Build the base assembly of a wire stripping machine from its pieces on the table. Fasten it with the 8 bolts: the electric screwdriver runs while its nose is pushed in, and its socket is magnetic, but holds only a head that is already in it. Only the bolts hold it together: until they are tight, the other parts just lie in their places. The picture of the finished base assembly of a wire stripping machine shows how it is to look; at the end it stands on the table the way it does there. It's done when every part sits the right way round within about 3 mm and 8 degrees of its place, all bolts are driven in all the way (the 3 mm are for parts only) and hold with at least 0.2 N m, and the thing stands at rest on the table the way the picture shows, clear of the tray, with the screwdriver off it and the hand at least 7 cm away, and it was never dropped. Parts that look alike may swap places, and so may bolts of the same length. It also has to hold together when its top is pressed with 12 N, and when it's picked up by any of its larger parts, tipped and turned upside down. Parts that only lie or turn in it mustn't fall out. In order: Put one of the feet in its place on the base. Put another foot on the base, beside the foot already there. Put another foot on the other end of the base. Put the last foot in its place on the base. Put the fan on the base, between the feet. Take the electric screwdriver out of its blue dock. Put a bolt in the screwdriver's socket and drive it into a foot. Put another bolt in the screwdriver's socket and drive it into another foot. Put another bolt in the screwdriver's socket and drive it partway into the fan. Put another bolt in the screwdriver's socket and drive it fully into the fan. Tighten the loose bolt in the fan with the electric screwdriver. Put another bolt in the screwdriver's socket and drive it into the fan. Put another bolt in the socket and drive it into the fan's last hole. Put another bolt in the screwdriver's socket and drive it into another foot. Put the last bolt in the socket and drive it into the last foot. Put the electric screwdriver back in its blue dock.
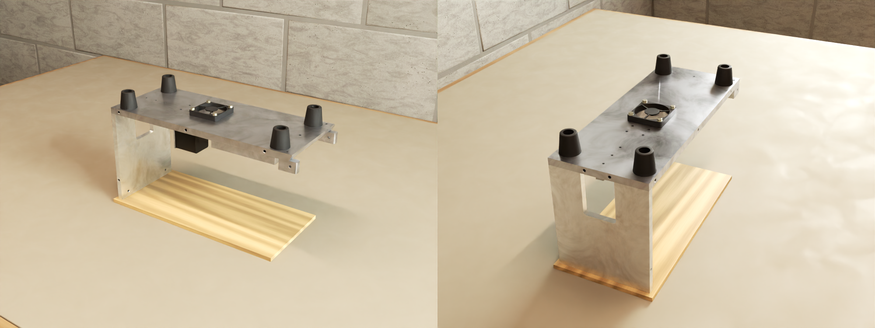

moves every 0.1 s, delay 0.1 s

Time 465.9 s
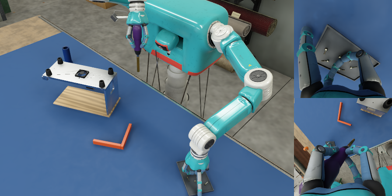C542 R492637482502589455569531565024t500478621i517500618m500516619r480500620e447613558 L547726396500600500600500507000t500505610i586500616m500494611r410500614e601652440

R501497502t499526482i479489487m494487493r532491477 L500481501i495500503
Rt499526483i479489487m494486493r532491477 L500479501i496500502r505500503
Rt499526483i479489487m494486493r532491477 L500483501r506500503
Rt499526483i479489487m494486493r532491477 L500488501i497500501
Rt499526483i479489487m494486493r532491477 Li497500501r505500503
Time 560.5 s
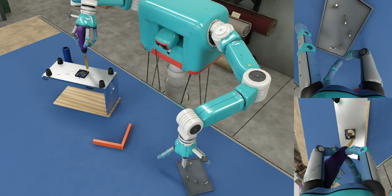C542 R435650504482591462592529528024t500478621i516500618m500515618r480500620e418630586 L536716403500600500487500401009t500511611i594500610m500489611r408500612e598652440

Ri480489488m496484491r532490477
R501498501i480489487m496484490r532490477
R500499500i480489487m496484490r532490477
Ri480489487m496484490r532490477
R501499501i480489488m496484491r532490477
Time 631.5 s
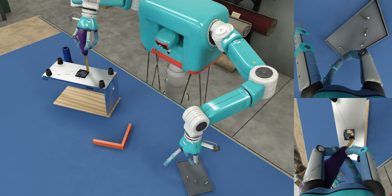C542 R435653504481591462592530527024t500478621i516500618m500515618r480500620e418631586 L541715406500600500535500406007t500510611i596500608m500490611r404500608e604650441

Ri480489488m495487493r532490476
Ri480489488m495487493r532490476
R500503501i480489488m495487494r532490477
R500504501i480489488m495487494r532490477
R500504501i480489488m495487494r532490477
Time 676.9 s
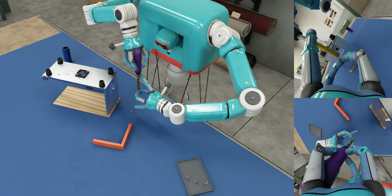C542 R491662482521591464530529591024t500478621i516500618m500515618r480500620e440638555 L492695480424500565564522574000t500503611i581500620m500496610r419500620e603680447

R497488505500501500500i477489485m498487493r530490479
R494483508500504500500i478489485m498487493r530490479
R489479513501508500500i478489485m498487493r530490479
R484476519502511500500i477489485m498487493r530490479
R479476524502513501500i477489485m498487493r530490479 Li501500499m500508494
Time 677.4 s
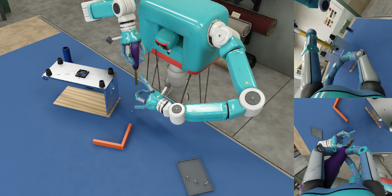C542 R487655486518592464538527588024t500478621i516500618m500515618r480500620e436633559 L492695480424500565564522574000t500503611i581500620m500496610r419500620e603680447

R476479528502515501500i478489485m498487493r530490479 Lt500499497i505500497m500503496r495500497
R473481530502517501500i478489485m498487493r530490479 Lt500506499i508500494m500495499r489500492
R471485532501518501500i478489485m498487493r530490479 Lt500510501i509500494m500491501
R471488534501518500500i478489485m498487493r530490479 L501498500i510500492
R472490534501518500500i478489485m498487493r530490479 L502498499i510500492r495500496
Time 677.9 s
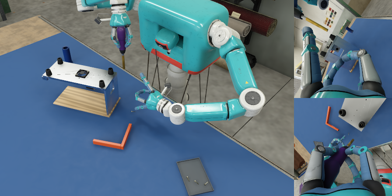C542 R472646502505593463563526573024t500478621i516500618m500515618r480500620e426627573 L492695480424500565564522574007t500510611i588500615m500491610r412500615e603680447

R473492533501518501500i478489485m498487493r530490479e483485535 L505498497i506500495
R473493533500518501500i478489485m498487493r530490479 L509499495r495500496
R472492534499518501500i478489485m498487493r530490479 L511499493498500500500t500499500i501500499m500501500
R471493535499518501500i478489485m498487493r530490479 L512500491494500500500
R471494534499518501500i478489485m498487493r530490479e490494539 L511500490489501500500r497500497
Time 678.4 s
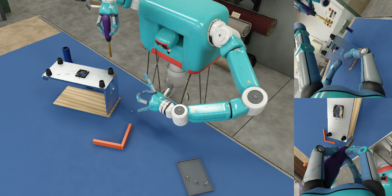C542 R456643521491592463584527547024t500478621i516500618m500515618r480500620e418622593 L495695477424502565564524573012t500513611i596500609m500488611r407500612e607677447

R473497534499517500500i478489485m498487493r530490479e493489544 L509502492484502499500t500499500i501500499r497500497
R475498532498515500500t500526482i478489485m498487493r530490479 L505503495481503498500r497500497
R478498526498513501500i478489485m498487493r530490479 L500503499477504498500r498500498
R482499520499510501500i478489485m498487493r530490479 L496505501474505498500
R489498513500506500500i478489485m498487493r530490479 L494505502474506498500r498500498
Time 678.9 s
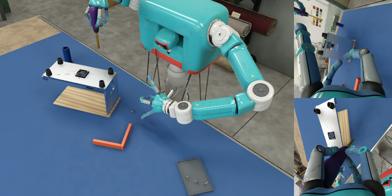C542 R442643537480591464594529520024t500478621i516500618m500515618r480500620e415620613 L498699474428527564568547557010t500512611i595500610m500488611r408500612e606665443

R495498509500503500500t500526483i478489485m498487493r530490479 L493504504474507497500r496500496
R498498505i478489485m498487493r530490479 L493503504474509496500
Ri478489485m498487493r530490479 L493503504475510496500
Ri478489485m498487493r530490479 L493504505476511496500
Ri478489485m498487493r530490479 L494503505476512495500
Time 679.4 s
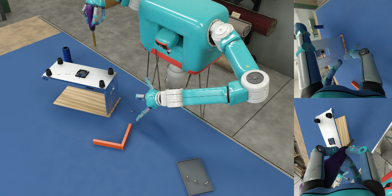C542 R439643540478591465595529515024t500478621i516500618m500515618r480500620e415621616 L494703476440560553577562518010t500512611i595500610m500488611r408500612e594650439

Ri478489485m498487493r530490479 L493503505477514495500
Ri478489485m498487493r530490479 L493504505478515494500
Ri478489485m498487493r530490479 L493504505478515493500
Ri478489485m498487493r530490479 L492504504479516493500
Ri478489485m498487493r530490479 L493505505480517492500
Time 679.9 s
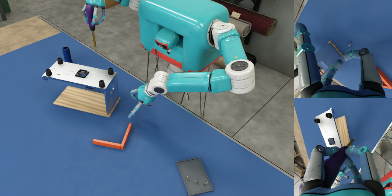C542 R439643540478591465595529516024t500478621i516500618m500515618r480500620e415621616 L490707478460584536581551470010t500512611i595500610m500488611r408500612e576640440

Ri478489485m498487493r530490479 L493505505481517491500
Ri478489485m498487493r530490479 L493505505482518490500
Ri478489485m498487493r530490479 L494506505484518489500
Ri478489485m498487493r530490479 L494507505486518489500
Ri478489485m498487493r530490479 L495508504487516490500
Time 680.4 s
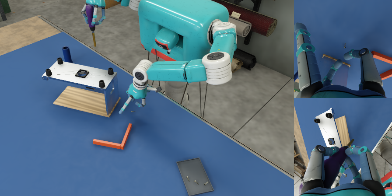C542 R439643540478591465595529516024t500478621i516500618m500515618r480500620e415621616 L487711479486598514570520431010t500512611i595500610m500488611r408500612e556635446

Ri478489485m498487493r530490479 L496508504490513492500
Ri478489485m498487493r530490479 L497507503492510494500
Ri478489485m498487493r530490479 L498505503495507496500
Ri478489485m498487493r530490479 L499503502497504497500
Ri478489485m498487493r530490479
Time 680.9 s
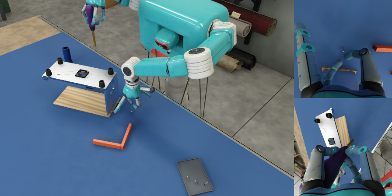C542 R439643540478591465595529516024t500478621i516500618m500515618r480500620e415621616 L485716480500600500555500417010t500512611i595500610m500488611r408500612e546636451

Ri478489485m498487493r530490479
Ri478489485m498487493r530490479
Ri478489485m498487493r530490479
Ri478489485m498487493r530490479
Ri478489485m498487493r530490479
Ri478489485m498487493r530490479
Ri478489485m498487493r530490479
Ri478489485m498487493r530490479
Ri478489485m498487493r530490479
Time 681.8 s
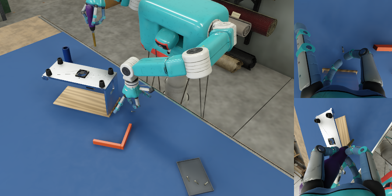C542 R439643540478591465595529516024t500478621i516500618m500515618r480500620e415621616 L485716480500600500555499416010t500512611i595500610m500488611r408500612e545636451

Ri478489485m498487493r530490479
Ri478489485m498487493r530490479
Ri478489485m498487493r530490479
Ri478489485m498487493r530490479
Ri478489485m498487493r530490479
Ri478489485m498487493r530490479
Ri478489485m498487493r530490479
Ri478489485m498487493r530490479
Ri478489485m498487493r530490479
Ri478489485m498487493r530490479
Ri478489485m498487493r530490479
Ri478489485m498487493r530490479
Ri478489485m498487493r530490479
Ri478489485m498487493r530490479
Ri478489485m498487493r530490479
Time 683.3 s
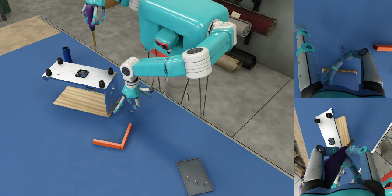C542 R439643540478591465595529516024t500478621i516500618m500515618r480500620e415621616 L485716480500600500555499416010t500512611i595500610m500488611r408500612e545636451

Ri478489485m498487493r530490479
Ri478489485m498487493r530490479
Ri478489485m498487493r530490479
Ri478489485m498487493r530490479
Ri478489485m498487493r530490479
Ri478489485m498487493r530490479
Ri478489485m498487493r530490479
Ri478489485m498487493r530490479
Ri478489485m498487493r530490479
Ri478489485m498487493r530490479
Ri478489485m498487493r530490479
Ri478489485m498487493r530490479
Ri478489485m498487493r530490479
Ri478489485m498487493r530490479
Ri478489485m499487493r530490479
Ri478489485m499487493r530490479
Ri478489485m499487493r530490479
Ri478489485m499487493r530490479
Ri478489485m499487493r530490479
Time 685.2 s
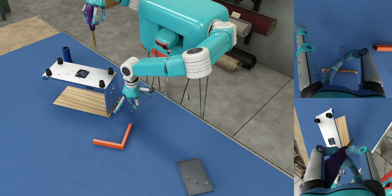C542 R439643540478591465595529516024t500478621i516500618m500515618r480500620e415621616 L485716480500600500555499416010t500512611i595500610m500488611r408500612e545636451

Ri478489485m499487493r530490479
Ri478489485m499487493r530490479
Ri478489485m499487493r530490479
Ri478489485m499487493r530490479
Ri478489485m499487493r530490479 L501500501
Ri478489485m499487493r530490479 L501502501
Ri478489485m499487493r530490479 L501504500
Ri478489485m499487493r530490479 L501508500
Ri478489485m499487493r530490479 L502511500
Ri478489485m499487493r530490479 L502513500
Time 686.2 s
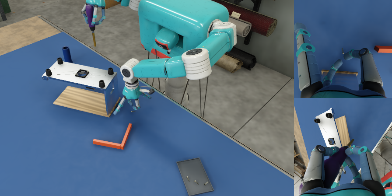C542 R439643540478591465595529516024t500478621i516500618m500515618r480500620e415621616 L485719480501600500555499416010t500512611i595500610m500488611r408500612e545638451

Ri478489485m499487493r530490479 L501512501
Ri478489485m499487493r530490479 L501510501
Ri478489485m499487493r530490479 L501509501
Ri478489485m499487493r530490479 L501506501
Ri478489485m499487493r530490479 L500504501
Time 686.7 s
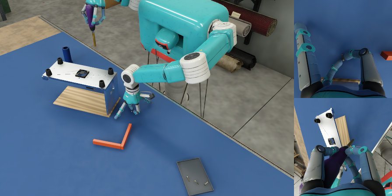C542 R439643540478591465595529516024t500478621i516500618m500515618r480500620e415621616 L486726480501600500555499416010t500512611i595500610m500488611r408500612e544642451

Ri478489485m499487493r530490479
Ri478489485m499487493r530490479 L501500500r496500496
Ri478489485m499487493r530490479 L501500500r495500496
Ri478489485m499487493r530490479 Lr495500495
Ri478489485m499487493r530490479
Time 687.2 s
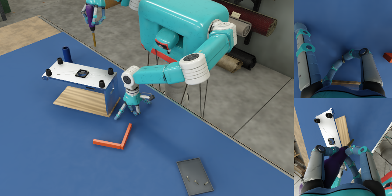C542 R439643540478591465595529516024t500478621i516500618m500515618r480500620e415621616 L485727480500600500555500417010t500511611i595500610m500488611r406500611e544642451

Ri478489485m499487493r530490479
Ri478489485m499487493r530490479 Lr498500498
Ri478489485m499487493r530490479 Lt500499500m500501500
Ri478489485m499487493r530490479 Lt500495500m500505500
Ri478489485m499487493r530490479
Ri478489485m499487493r530490479 Lt500495500
Ri478489485m499487493r530490479 Lt500495500m500505500
Ri478489485m499487493r530490479
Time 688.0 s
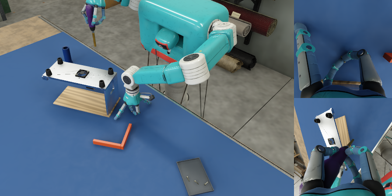C542 R439643540478591465595529516024t500478621i516500618m500515618r480500620e415621616 L485727480500600500555500416000t500506611i595500610m500493611r406500611e544643451

Ri478489485m499487493r530490479 Lt500500499m500501499
Ri478489485m499487493r530490479 Lt500498497i500500499m500505496r499500499
Ri478489485m499487493r530490479 Li498500502r501500501
Ri478489485m499487493r530490479 Lt500497498i497500502r502500501
Ri478489485m499487493r530490479 Li498500502r502500502
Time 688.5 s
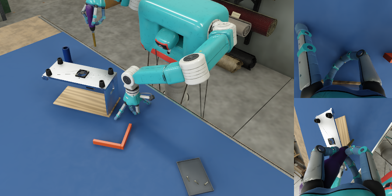C542 R439643540478591465595529516024t500478621i516500618m500515618r480500620e415621616 L485727480500600500555500416000t500505610i593500611m500494610r407500611e544643451

Ri478489485m499487493r530490479 Li497500502r503500502
Ri478489485m499487493r530490479 Lt500496498i495500504m500505497r505500504
Ri478489485m499487493r530490479
Ri478489485m499487493r530490479 Lt500496497i495500504r505500504
Ri478489485m499487493r530490479 L501497500i495500504m500507496r505500504
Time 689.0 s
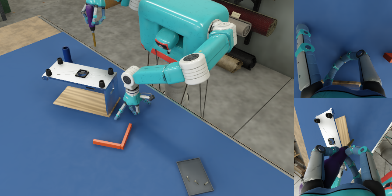C542 R439643540478591465595529516024t500478621i516500618m500515618r480500620e415621616 L485727480500600500555500416000t500505611i592500612m500494610r408500612e544642451

Ri478489485m499487493r530490479 L501494500t500495496m500508495
Ri478489485m499487493r530490479 L501491500i495500504r505500504
Ri478489485m499487493r530490479 L501489501i496500503m500508494r504500503
Ri478489485m499487493r530490479 L501491501i497500502r503500502
Ri478489485m499487493r530490479
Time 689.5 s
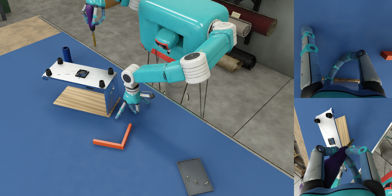C542 R439643540478591465595529516024t500478621i516500618m500515618r480500620e415621616 L485724480500600500555499416000t500505610i587500616m500494611r413500616e545640451

Ri478489485m499487493r530490479
Ri478489485m499487493r530490479 Li498500501r502500501
Ri478489485m499487493r530490479
Ri478489485m499487493r530490479 Li497500502r503500502
Ri478489485m499487493r530490479 Li497500502r503500502
Ri478489485m499487493r530490479
Ri478489485m499487493r530490479 L502498500i499500500r501500500
